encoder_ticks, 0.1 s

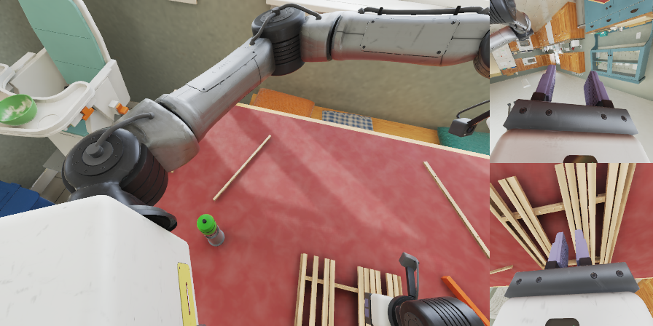R joints 66 29 -80 113 70 -96 -161, 435 -71 89, 1 1 -100, 88 -47 0, 16. L joints 91 39 -73 92 127 -49 124, 580 57 421, 12 -92 -38, 96 1 30, 50. Torso joints 353. Base. Head 75 62. Camera 176 63 644, 12 46 -88, 97 -25 0
2798,2377,1141,3334,2841,958,216,16,3084,2490,1220,3096,3497,1489,3460,50,353,0,0,2048,2905,2750

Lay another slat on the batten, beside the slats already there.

2798,2377,1141,3334,2840,958,215,16,3084,2489,1220,3095,3497,1489,3460,50,353,0,0,2048,2910,2749
